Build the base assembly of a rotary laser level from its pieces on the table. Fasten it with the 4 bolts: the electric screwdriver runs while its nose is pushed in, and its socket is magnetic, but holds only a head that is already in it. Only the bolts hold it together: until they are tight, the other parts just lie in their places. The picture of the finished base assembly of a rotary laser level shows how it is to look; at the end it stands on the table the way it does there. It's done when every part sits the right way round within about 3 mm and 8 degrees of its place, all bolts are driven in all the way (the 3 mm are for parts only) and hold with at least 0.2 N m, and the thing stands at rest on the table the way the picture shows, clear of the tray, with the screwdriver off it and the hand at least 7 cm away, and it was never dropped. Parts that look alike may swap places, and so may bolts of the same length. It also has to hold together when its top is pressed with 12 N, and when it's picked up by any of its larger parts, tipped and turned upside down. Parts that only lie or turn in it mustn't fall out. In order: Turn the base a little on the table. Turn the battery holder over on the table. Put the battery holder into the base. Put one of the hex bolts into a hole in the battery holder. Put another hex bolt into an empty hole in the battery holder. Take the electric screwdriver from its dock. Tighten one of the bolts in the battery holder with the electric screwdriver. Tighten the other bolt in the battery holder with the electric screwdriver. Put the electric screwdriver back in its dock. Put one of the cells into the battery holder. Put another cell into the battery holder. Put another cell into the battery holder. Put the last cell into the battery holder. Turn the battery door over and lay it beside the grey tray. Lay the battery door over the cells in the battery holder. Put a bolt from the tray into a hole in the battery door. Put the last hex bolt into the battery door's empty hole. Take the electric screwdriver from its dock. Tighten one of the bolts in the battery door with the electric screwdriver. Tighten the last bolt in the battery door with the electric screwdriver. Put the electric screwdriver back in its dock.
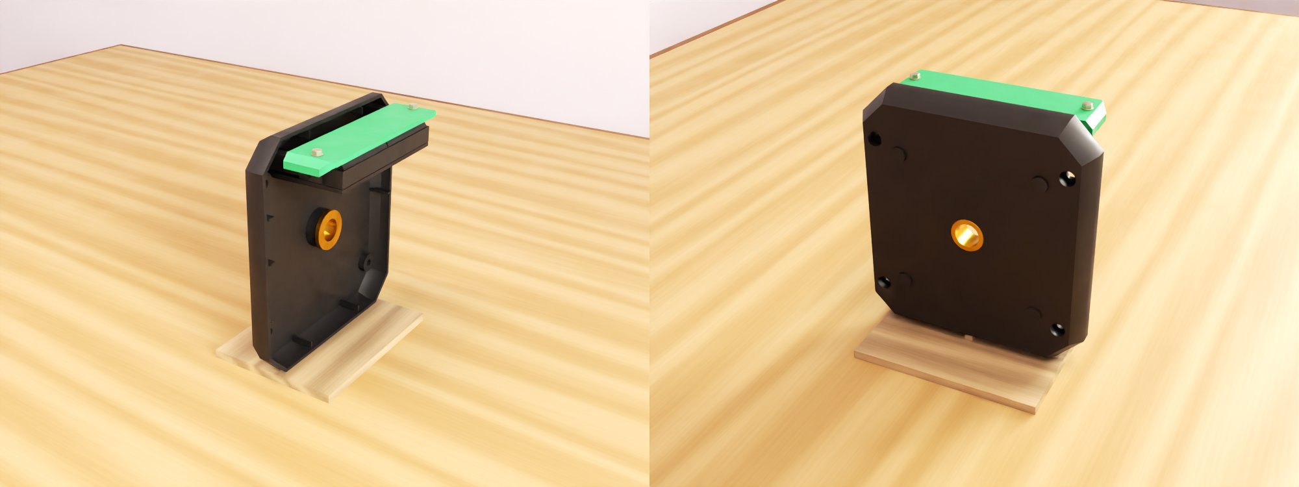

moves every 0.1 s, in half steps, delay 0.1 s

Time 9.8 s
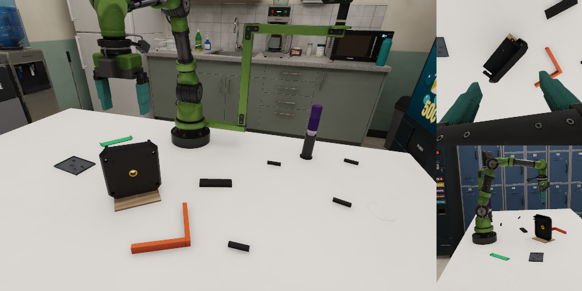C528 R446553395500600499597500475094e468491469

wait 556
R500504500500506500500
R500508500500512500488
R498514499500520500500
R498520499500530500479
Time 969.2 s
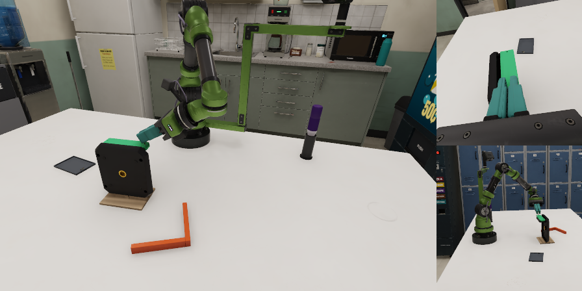C528 R451574399414549513515500599006e484498451

R499502502500500500504
hold
hold
R497502501
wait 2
R494500501
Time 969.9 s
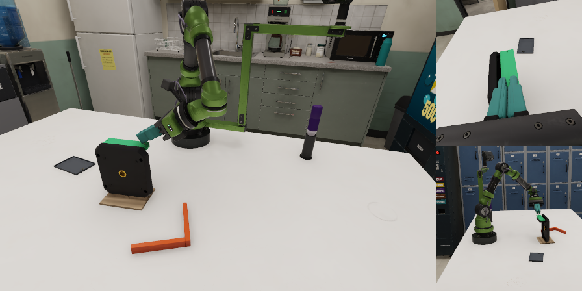C528 R451574399414550513515500599005e484498451

hold
R496502502501500503500
R497502501502500508500
R497500501503500514500
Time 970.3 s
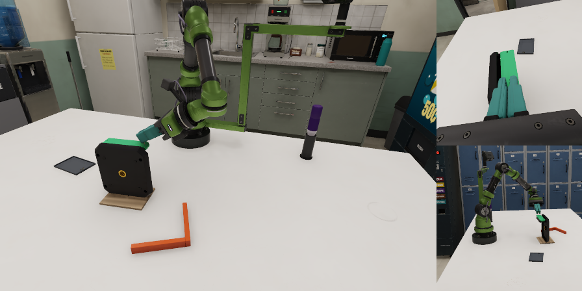C528 R451573399413548513515500599005e484498452

R498498499503500517500
R501498498504500519500
R503498499503500521500
R503498499503500521500
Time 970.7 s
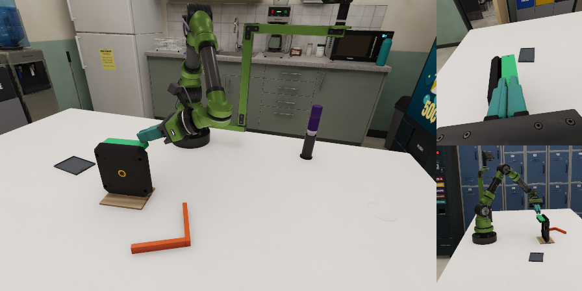C528 R451573399407535514515500599005e488502447

R504498498502500518500
R504498498502500516500
R503498499503500514500
R500500500502500508500
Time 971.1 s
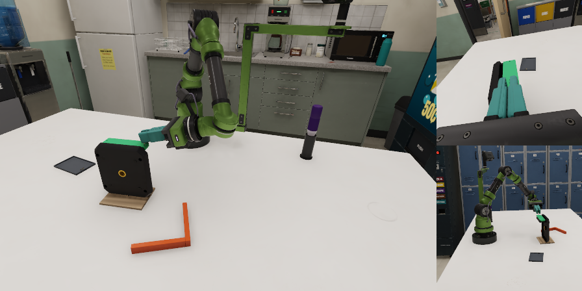C528 R452573399404524515515500599005e491505445

R500502500
hold
hold
hold
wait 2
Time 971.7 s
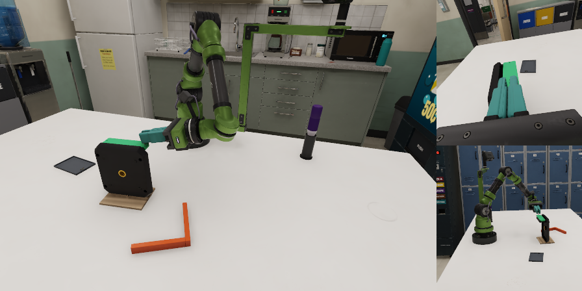C528 R452573399404522515515500599005e492506444

hold
hold
hold
Re540504513
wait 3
